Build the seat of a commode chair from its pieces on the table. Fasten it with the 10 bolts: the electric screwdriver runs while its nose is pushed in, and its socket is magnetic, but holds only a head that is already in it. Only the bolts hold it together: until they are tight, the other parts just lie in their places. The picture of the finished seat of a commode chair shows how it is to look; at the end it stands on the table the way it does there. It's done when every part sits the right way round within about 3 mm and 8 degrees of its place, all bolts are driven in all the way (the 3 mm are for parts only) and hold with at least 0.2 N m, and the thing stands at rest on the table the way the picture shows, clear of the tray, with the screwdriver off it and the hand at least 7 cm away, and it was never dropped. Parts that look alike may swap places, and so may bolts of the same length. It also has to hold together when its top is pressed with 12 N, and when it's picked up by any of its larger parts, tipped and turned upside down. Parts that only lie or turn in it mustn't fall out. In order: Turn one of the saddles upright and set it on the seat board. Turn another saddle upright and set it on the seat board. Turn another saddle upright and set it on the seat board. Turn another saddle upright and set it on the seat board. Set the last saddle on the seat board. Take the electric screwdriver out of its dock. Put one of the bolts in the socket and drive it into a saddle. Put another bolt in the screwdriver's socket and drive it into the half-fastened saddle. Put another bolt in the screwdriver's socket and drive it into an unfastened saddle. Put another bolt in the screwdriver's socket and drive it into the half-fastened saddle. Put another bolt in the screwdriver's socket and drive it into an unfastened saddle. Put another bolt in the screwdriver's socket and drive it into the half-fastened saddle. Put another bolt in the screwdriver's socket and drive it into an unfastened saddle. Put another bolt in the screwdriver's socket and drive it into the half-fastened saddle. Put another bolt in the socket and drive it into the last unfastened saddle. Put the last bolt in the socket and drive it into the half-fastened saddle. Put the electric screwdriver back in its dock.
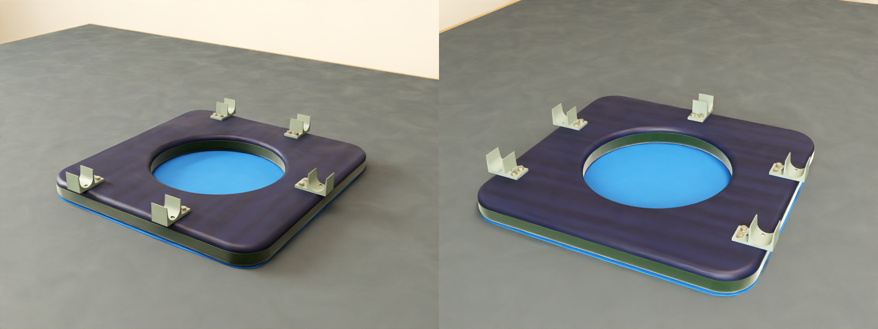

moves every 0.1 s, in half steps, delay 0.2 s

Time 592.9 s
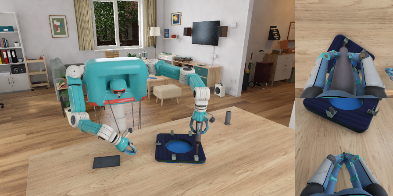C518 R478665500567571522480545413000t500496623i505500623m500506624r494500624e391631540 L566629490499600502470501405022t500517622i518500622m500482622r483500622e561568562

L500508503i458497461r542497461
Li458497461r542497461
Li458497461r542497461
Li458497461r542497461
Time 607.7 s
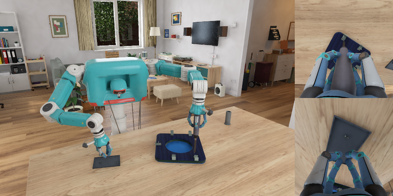C518 R438663493517598506517491598014t500486623i513500623m500514623r486500623e362606516 L562620491499600502470501405022t500517622i518500622m500482622r483500622e563564564

R479500498490420513500 Li458497460m501543457r541497461
R479498498491424512500 Li458497460m501543457r541497461
R483498500494436509500 Li458497460m501543457r541497461
R484498502496448508500 Li458497460m501543457r541497461
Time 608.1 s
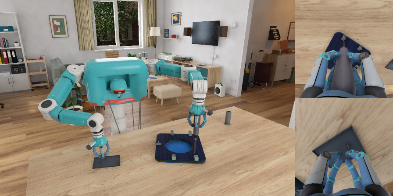C518 R433664492506600502457501590014t500486623i513500623m500514623r486500623e362601512 L562620491499600502470501405022t500517622i518500622m500482622r483500622e563564564

R491498502498470504500 Li458497460m501543457r541497461
R497498502498490501500 Li458497460m501543457r541497461
Li458497460m501543457r541497461
Li458497460m501543457r541497461
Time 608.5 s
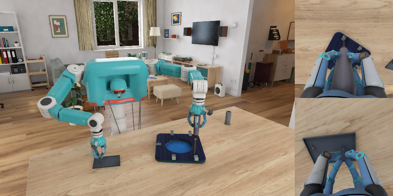C518 R430664491500600500426500568014t500486623i513500623m500514623r486500623e361598511 L562620491499600502470501405022t500517622i518500622m500482622r483500622e563564564

Li458497460m501543457r541497461
Li458497460m501543457r541497461
Li458497460m501543457r541497461
Li458497460m501543457r541497461
Li458497460m501543457r541497461
Li458497460m501543457r541497461
Li458497460m501543457r541497461
Li458497460m501543457r541497461
Li458497460m501543457r541497461
Li458497460m501543457r541497461
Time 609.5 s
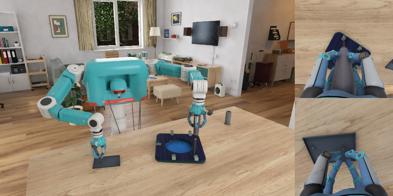C518 R430664491500600500426500567014t500486623i513500623m500514623r486500623e361598511 L562620491499600502470501405022t500517622i518500622m500482622r483500622e563564564

Li458497460m501543457r541497461
Li458497460m501543457r541497461
Li458497460m501543457r541497461
Li458497460m501543457r541497461
Li458497460m501543457r541497461
Li458497460m501543457r541497461
Li458497460m501543457r541497461
Li458497460m501543457r541497461
Li458497460m501543457r541497461
Li458497460m501543457r541497461
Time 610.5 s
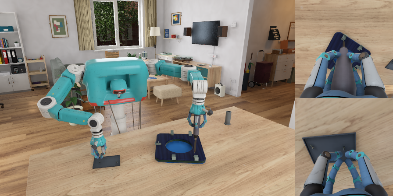C518 R430664491500600500426500567014t500486623i513500623m500514623r486500623e361598511 L562620491499600502470501405022t500517622i518500622m500482622r483500622e563564564

Li458497460m501543457r541497461
Li458497460m501543457r541497461
Li458497460m501543457r541497461
Li458497460m501543457r541497461
Li458497460m501543457r541497461
Li458497460m501543457r541497461
